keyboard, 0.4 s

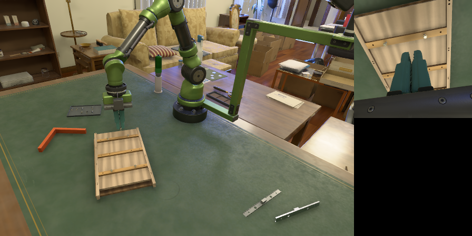R -186 470 687, 3 99 -10, 95 0 30, 6. Camera 1331, 3 53 85, 100 -5 0

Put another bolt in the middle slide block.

> d38 f14 s47 k9 l3 x6
